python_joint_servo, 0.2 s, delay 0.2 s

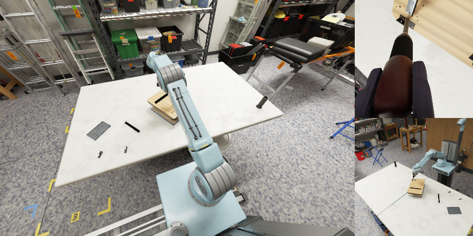R joints -8 56 -9 54 -50 103 0, 690 -36 258, -22 -43 -88, 39 79 -48, 33. Torso joints 551. Base. Camera 11 160 773, 59 -21 -78, -34 -94 0
arm.servo_j([-0.135, 0.977, -0.159, 0.946, -0.869, 1.796, -0.005])
arm.gripper.move(0.033)
torso.move(0.551)
base.move(0.000, 0.000, 0.000)

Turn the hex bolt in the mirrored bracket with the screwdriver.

arm.servo_j([-0.139, 0.985, -0.167, 0.938, -0.881, 1.813, -0.013])
arm.gripper.move(0.025)
